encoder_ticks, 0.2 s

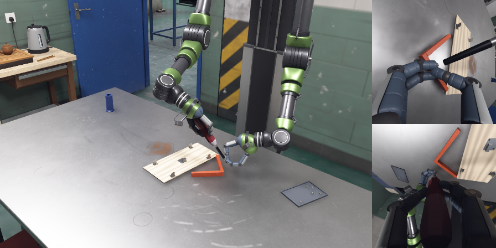R joints -19 23 54 65 -81 108, 477 88 197, -41 34 -85, -11 -94 -33, 19, tips 0 -18 144, 12 19 146, -12 17 145. L joints 23 -6 51 87 -81 19, 407 140 52, 56 -47 -69, 3 -81 58, 0, tips 0 3 128, 12 -3 131, -12 -3 131. Torso joints 827. Base. Camera 1408 800 836, -67 -59 -46, -67 75 2
1830,2309,2663,2788,1127,3272,19,0,-18,144,12,19,146,-12,17,145,2304,1980,2631,3034,1127,2265,0,0,3,128,12,-3,131,-12,-3,131,827,0,0,2048

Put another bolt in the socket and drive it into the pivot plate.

1830,2308,2665,2788,1126,3273,4,0,0,136,12,2,140,-12,2,139,2295,1972,2652,3038,1133,2278,0,0,-1,126,12,1,129,-12,1,128,827,0,0,2048
